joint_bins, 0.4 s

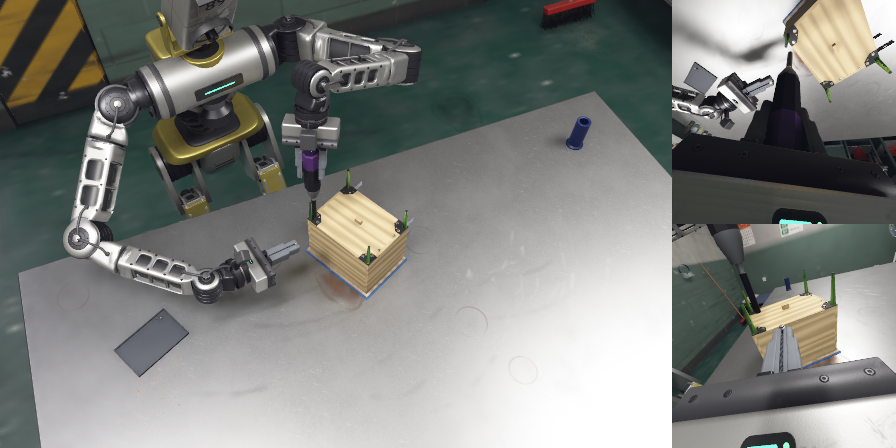R joints 48 40 -63 89 -34 49 -90, 457 -16 934, -1 100 -9, 100 1 -1, 2. L joints 100 30 -67 107 95 -100 40, 417 63 1110, 24 -19 -95, 62 78 0, 34. Torso joints 380. Base. Camera 1176 -326 2148, -49 29 -82, 52 85 -1

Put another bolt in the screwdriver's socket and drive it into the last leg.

127 127 129 128 128 128 126 1 141 82 119 67 119 131 114 55 129 128 128 128
